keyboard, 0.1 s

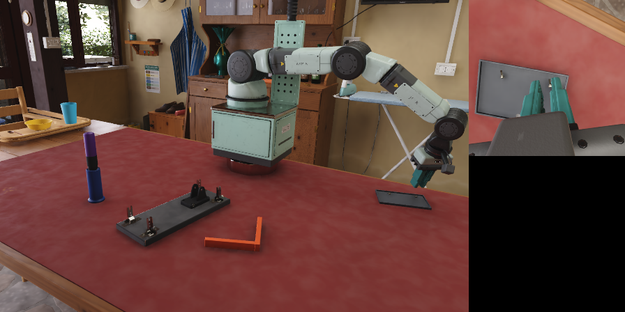R 596 423 1004, -4 94 34, 99 1 11, 14. Camera 1240, 1 33 94, 100 -2 0

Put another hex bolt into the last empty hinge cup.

> f2
